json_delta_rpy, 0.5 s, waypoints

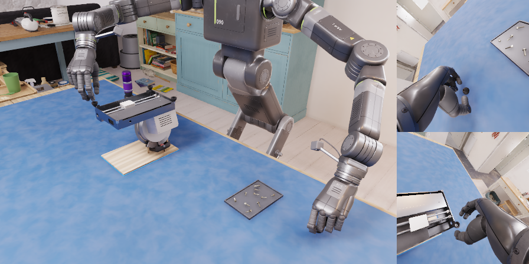R 630 -66 235, -4 6 -100, 77 64 1, 38, tips 15 20 125, 24 74 125, 6 73 125, -10 40 66, -21 39 60. L 417 627 12, 0 0 -100, -100 1 0, 19, tips 17 -23 106, 17 -71 107, 6 -44 74, -10 -40 66, -21 -39 60. Base. Camera 1058 834 621, -62 -62 -49, -71 70 0

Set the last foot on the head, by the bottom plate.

{"right": {"position": {"x": -0.3, "y": -0.2, "z": 0.7}, "thumb": {"thumb_x": 0.1, "thumb_y": 0.0, "thumb_z": 0.0}, "index": {"index_x": 0.0, "index_y": -0.1, "index_z": 0.0}, "middle": {"middle_x": 0.0, "middle_y": 0.1, "middle_z": 0.0}, "ring": {"ring_x": -0.1, "ring_y": 0.3, "ring_z": -0.4}, "little": {"little_x": -0.4, "little_y": 0.8, "little_z": -0.4}}, "left": {"position": {"x": 2.4, "y": 1.2, "z": -18.7}, "rotation": {"roll": 0.0, "pitch": 0.1, "yaw": 0.5}, "thumb": {"thumb_x": -0.1, "thumb_y": 0.1, "thumb_z": 0.0}, "middle": {"middle_x": 0.0, "middle_y": -0.1, "middle_z": -0.1}, "ring": {"ring_x": 0.0, "ring_y": 0.0, "ring_z": 0.1}, "little": {"little_x": 0.2, "little_y": 0.1, "little_z": -0.4}}, "base": {"forward": 0.0, "left": -0.2, "turn_left": 0.0}}
